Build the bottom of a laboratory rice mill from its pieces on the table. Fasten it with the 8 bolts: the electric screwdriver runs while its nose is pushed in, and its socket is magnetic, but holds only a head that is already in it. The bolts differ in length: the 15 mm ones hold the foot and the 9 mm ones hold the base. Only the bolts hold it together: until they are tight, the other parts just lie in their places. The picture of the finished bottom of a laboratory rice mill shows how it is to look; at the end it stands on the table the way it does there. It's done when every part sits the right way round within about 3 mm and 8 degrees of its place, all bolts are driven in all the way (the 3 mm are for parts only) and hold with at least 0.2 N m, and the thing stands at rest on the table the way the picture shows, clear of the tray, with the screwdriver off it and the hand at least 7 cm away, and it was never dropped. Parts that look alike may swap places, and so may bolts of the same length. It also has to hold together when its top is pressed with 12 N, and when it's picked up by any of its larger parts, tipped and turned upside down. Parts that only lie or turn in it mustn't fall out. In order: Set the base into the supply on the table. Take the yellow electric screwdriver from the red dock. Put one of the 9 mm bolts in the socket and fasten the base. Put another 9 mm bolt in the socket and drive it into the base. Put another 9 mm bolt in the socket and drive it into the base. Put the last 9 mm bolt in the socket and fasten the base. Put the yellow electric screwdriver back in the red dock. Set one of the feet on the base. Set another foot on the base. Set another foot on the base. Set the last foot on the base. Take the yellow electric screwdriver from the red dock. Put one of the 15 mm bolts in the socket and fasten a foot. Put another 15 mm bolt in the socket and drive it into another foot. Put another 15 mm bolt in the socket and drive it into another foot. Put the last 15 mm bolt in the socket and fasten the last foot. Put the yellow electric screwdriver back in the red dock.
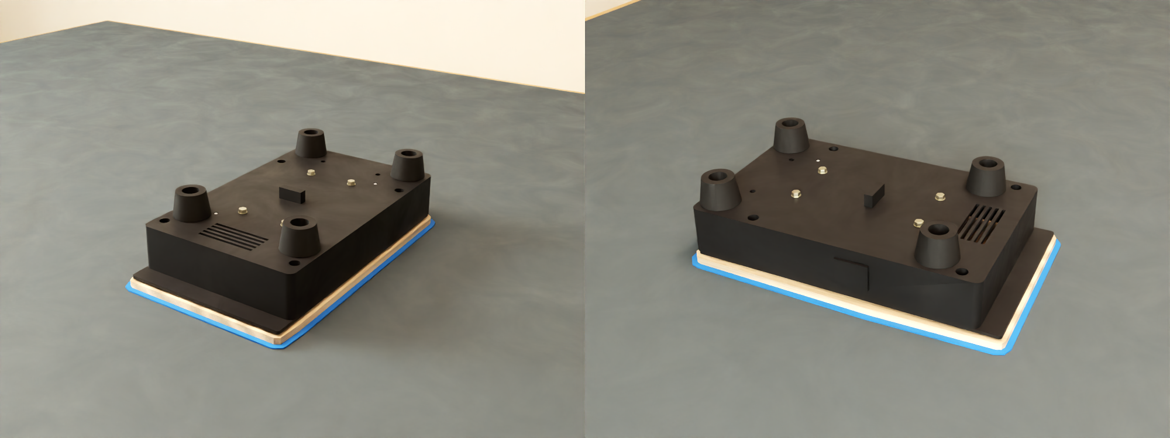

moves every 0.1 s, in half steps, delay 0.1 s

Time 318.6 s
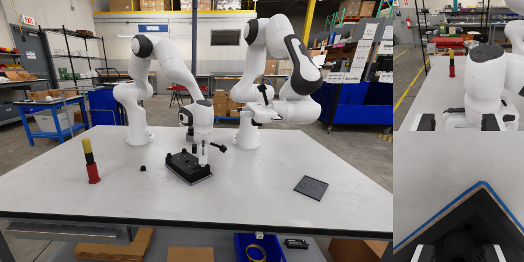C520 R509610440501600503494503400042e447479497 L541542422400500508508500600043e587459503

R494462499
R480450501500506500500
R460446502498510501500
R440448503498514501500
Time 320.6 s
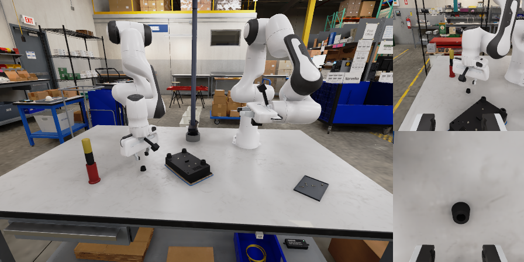C520 R435606445501600500444500417044e417462508 L541542422400500508508500600043e587459503

hold
hold
L500500500
hold
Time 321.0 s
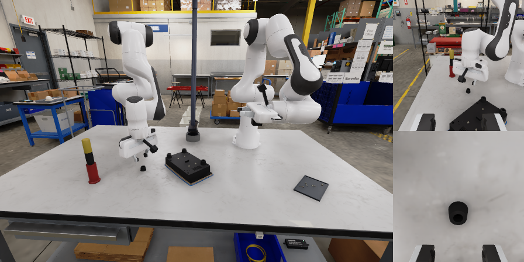C520 R434607445500600500444500417044e419463506 L541542422400500508508500600043e587459503

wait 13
R500504500
R502510499
R502520499
R503530497
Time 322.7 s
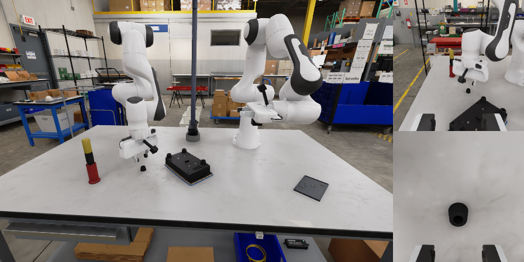C520 R434608444500600500444500417044e420464505 L541542422400500508508500600043e587459503

R503540500
R504546499
R503544497
R500534500
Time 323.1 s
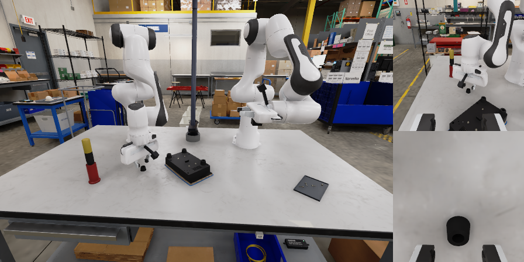C520 R435616444500600500444500417044e424468498 L541542422400500508508500600043e587459503

R498522501
R502512499499500498500
R502506499
hold
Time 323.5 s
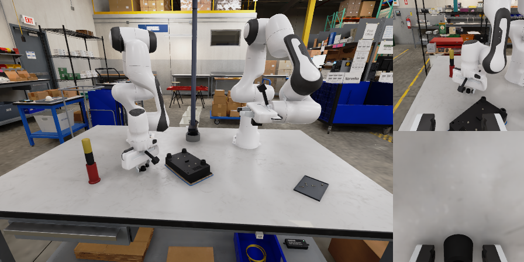C520 R435621444500600500444500417044e426472492 L541542422400500508508500600043e587459503

hold
hold
R500500500
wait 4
R500500500500500500460
R500500500500500500460
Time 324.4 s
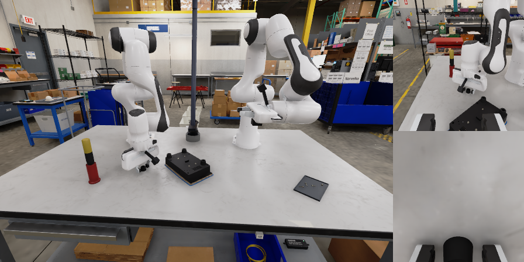C520 R435622444500600500444500417044e425472491 L541542422400500508508500600043e587459503

R500500500500500500460
hold
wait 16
R500498500 L497498500
R500492500 L492494499
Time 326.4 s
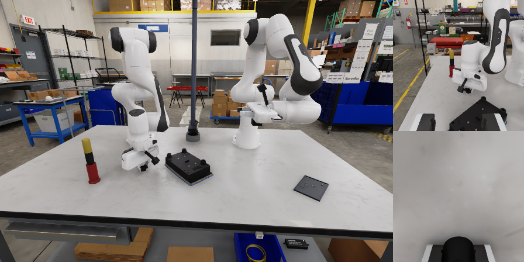C520 R435622444500600500444500417026e425472491 L541542422400500508508500600043e587459503

R502478499500502497500 L482490500
R503462497501506492500 L467492501
R509444495499512483500 L450496505
R515428493500518474500 L434502508
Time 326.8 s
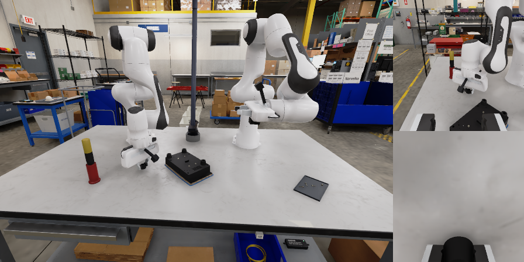C520 R435617444503600500442502418026e423469495 L537541422400500508508500600043e587459504

R521416488503522466500 L423506507
R529410481504526458500 L411514506
R537408479507530452500 L409518506
R544406481509530448500 L411520506
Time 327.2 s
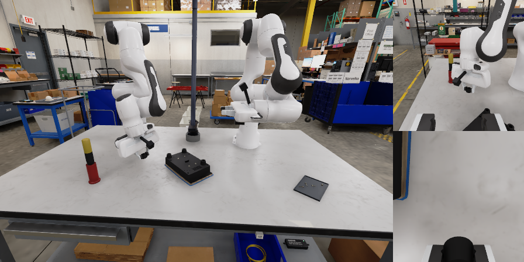C520 R439601441526597498432516428026e414462509 L521542423400500508508500600043e583459504

R549406480512528449500 L421516505
R552406481513528447500 L436512504
R556410480518526446500 L453508503
R562410475519524445500 L468504503
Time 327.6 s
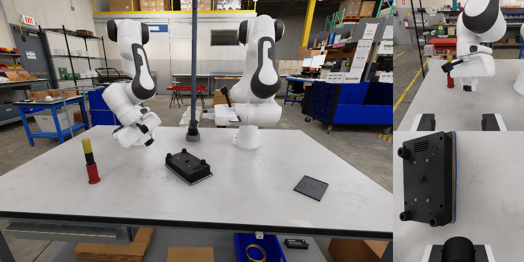C520 R449582438557582495430547446026e411458522 L505545424400500508508500600043e579460501

R566412473521522447500 L483502501
R566412476522520445500 L494502499
R570416478525516446500
R576422476525514446500
